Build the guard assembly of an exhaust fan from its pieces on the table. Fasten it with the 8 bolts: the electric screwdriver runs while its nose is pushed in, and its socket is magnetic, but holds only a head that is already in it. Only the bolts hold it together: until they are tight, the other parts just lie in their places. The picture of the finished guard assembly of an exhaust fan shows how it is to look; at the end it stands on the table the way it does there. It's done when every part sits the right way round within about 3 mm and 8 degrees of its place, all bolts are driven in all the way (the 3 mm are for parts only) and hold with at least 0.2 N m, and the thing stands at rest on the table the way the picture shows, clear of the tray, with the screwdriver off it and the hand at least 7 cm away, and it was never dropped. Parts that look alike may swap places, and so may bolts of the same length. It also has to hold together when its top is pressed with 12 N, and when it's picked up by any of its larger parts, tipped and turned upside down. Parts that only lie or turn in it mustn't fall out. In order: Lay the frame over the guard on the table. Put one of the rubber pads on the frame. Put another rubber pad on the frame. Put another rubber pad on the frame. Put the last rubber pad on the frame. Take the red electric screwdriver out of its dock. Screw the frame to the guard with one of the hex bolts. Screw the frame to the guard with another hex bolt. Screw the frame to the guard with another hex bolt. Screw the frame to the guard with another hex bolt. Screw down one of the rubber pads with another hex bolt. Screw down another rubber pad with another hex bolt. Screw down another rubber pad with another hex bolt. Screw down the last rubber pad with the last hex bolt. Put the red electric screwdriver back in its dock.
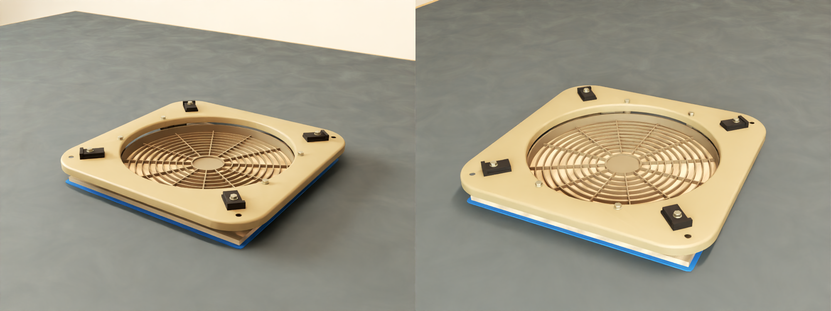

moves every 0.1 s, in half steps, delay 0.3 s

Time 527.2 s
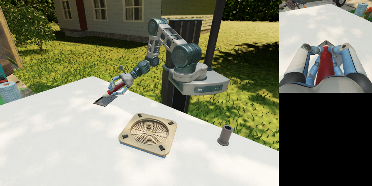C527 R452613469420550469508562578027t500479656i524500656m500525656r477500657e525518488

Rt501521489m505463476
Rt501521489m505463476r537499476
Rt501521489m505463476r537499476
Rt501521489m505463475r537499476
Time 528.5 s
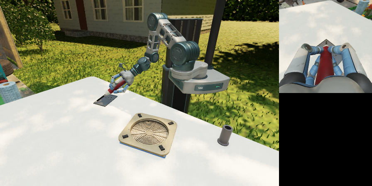C527 R454609469424558470513558580027t500479656i524500656m500525656r477500657e524508484

R424440478528504435500t501521489i459499470m504463476r537499476
R424456480521504439500t501521489i460499471m504463476r537499476
R430468483516502445500t501521489i460499472m504463476r537499476
R443480488510502456500t501521489m504463476r537499476
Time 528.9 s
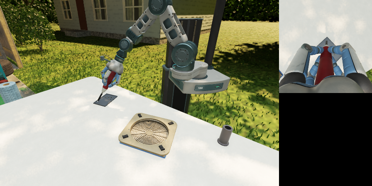C527 R443595463462592488534527590027t500479656i523500656m500525656r477500657e519492454

R456490493508500468500t501521489i460499471m504463476r537499476
R477496497505500482500t501521489m504463476r537499476
Rt501521489i460499472m504463476r537499476
Rt501521489i460499472m504463476r537499476
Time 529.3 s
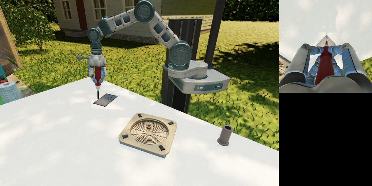C527 R430590460498600498541503591027t500479656i523500656m500525656r477500657e498504454

R502496501499500502500t501521489i460499472m504463476r537499476
Rt501521489m504463476r537499476
Rt501521489m504463476
Rt501521489m504463476
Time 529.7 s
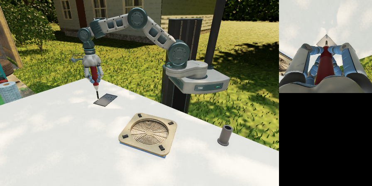C527 R429590460503600499541500591027t500479656i523500656m500525656r477500657e496506454

Rt501521489i460499472m504463476
Rt501521489i460499472m504463476
Rt501521489i460499472m504463476
Rt501521489i460499472m504463476
Rt501521489i460499472m504463476
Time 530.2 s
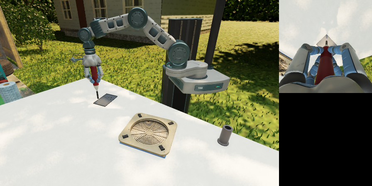C527 R429590460502600499541500591027t500479656i523500656m500525656r477500657e496506454

Rt501521489i460499472m504463476
Rt501521489i460499472m504463476r537499475
Rt501521489i460499472m504463476r537499475
Rt501521489i460499472m504463476r537499475
Rt501521489i460499472m504463476r537499475
Rt501521489i460499472m504463476r537499475
Rt501521489i460499472m504463476r537499475
R513490493t501521489i460499472m504463476r537499475
R528482481t501521489i460499472m504463476r537499475
R550472465t501521489i460499472m504463476r537499475
R567466454500498500500t501521489i460499472m504463476r537499475
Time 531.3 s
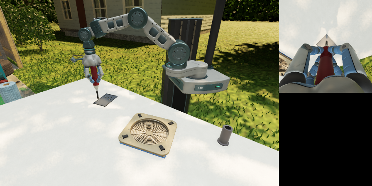C527 R429590460503600499541500591027t500479656i524500656m500525656r477500657e497505454

R578468446500494500500t501521489i460499472m504463476r537499475
R583478442501490498500t501521489i460499472m504463476r537499475
R582488439501486498500t501521489i460499472m504463476r537499475
R581492441501484498500t501521489i460499472m504463476r537499475
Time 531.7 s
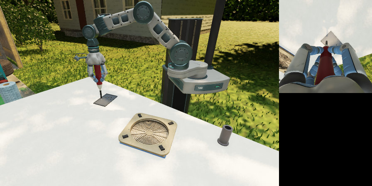C527 R440585453502600499540501592027t500479656i523500656m500525656r477500657e509496447

R584492440501482498500t501521489i460499472m504463476r537499475
R583494438501482498500t501521489i460499472m504463476r538499475
R584494436499482497500t501521489i460499472m504463476r538499475
R586494437499482497500t501521489i460499472m504464476r538499475
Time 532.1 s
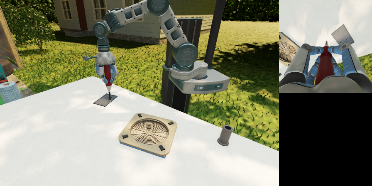C527 R455583442502600499532500595027t500479656i523500656m500525656r477500657e520490441

R586494440501482498500t501521489i460499472m504464476r538499475
R586498440501484498500t501521489i461499472m504464476r538499475
R585498439500484500500t501521489i461499472m504464476r538499475
R583498438500482500500t501521489i460499472m504464477r538499475
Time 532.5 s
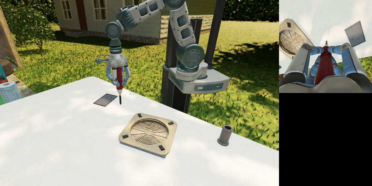C527 R472582429503600499520500598027t500479656i523500656m500525656r477500657e535485434

R583496438499482497500t501521489i460499472m504464477r538499475
R583498438499482497500t501521489i460499472m504464477r538499475
R582498439501482498500t501521489i460499472m504464476r538499475
R584496440500482500500t501521489i461499472m504464476r538499475
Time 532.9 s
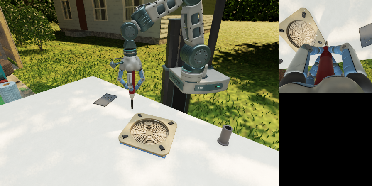C527 R492582415502600500506500600027t500479656i523500656m500525656r477500657e553481428

R583494442498482499500t501521489i461499472m504464476r538499475
R581496446499482497500t501521489i460499472m504464477r538499475
R579500445501484498500t501521489i460499472m504464477r538499475
R580502443500484500500t501521489i460499472m504464477r538499475
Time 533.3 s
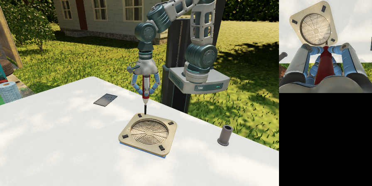C527 R507582404503600500494500600027t500479656i523500656m500525656r477500657e563480426

R573502448500484500500t501521488i461499472m504464476r538499474
R558504459498488499500t501521488i461499472m504464476r538499474
R537510472499492497500t501521489i460499472m504464477r538499475
R521514486t501521489i460499472m504464477r538499475
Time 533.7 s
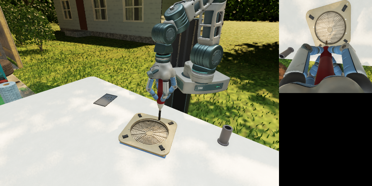C527 R526583391503600501481500598027t500479656i523500656m500525656r477500657e576480425

R510514494500498500500t501521488i461499472m504464476r538499474
R504510497t501521488i461499472m504464476r538499474
R501506498t501521488i461499472m504464476r538499474
R498504499t501521489i460499472m504464477r538499475
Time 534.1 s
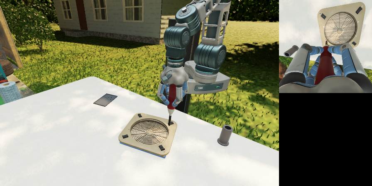C527 R533586386504600501476500597027t500479656i523500656m500525656r477500657e577480423

Rt501521489i460499472m504464477r538499475
Rt501521488i461499472m504464476r538499474
Rt501521488i461499472m504464476r538499474
Rt501521488i461499472m504464476r538499474
